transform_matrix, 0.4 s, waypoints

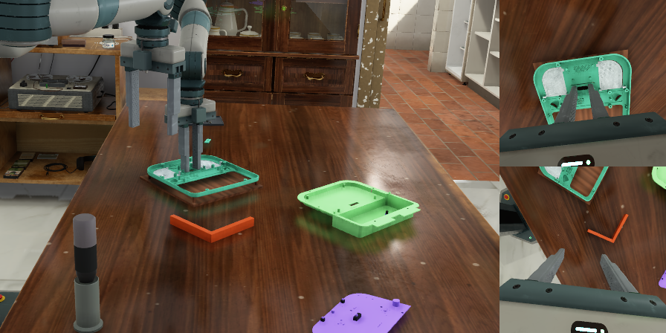R 454 -334 235, 0 0 -100, 86 -50 0, 86. L 518 -18 37, 2 -4 -100, 77 64 -1, 26. Base. Camera 600 -1763 654, 4 94 -33, 100 -3 4
right matrix: 0.502 0.865 0.004 0.454 0.865 -0.502 0.003 -0.334 0.004 0.002 -1.000 0.235; gripper: 0.086
left matrix: -0.640 0.768 0.022 0.518 0.767 0.641 -0.038 -0.018 -0.044 -0.007 -0.999 0.037; gripper: 0.026
base: 0.000 0.000 0.000

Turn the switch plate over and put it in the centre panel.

right matrix: 0.502 0.865 0.003 0.454 0.865 -0.502 0.003 -0.334 0.004 0.001 -1.000 0.235
left matrix: -0.640 0.768 0.013 0.517 0.768 0.640 -0.035 -0.015 -0.035 -0.012 -0.999 0.035; gripper: 0.031
